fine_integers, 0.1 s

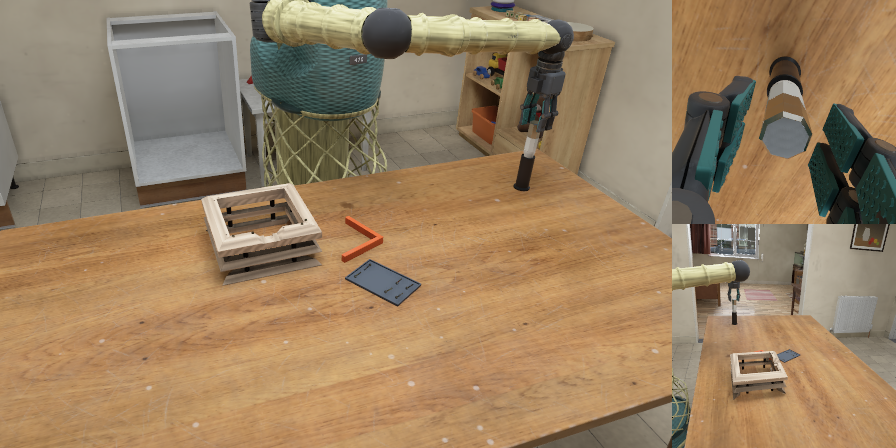R 641 330 211, -1 -1 -100, 100 7 -1, 50. Base. Camera 1705 -862 816, -74 39 -54, 46 89 1
64134,32976,21089,-21413,-22968,130,5044,0,0,0

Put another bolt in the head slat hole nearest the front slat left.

64393,32423,24967,-21416,-22956,155,5340,3,9,-1
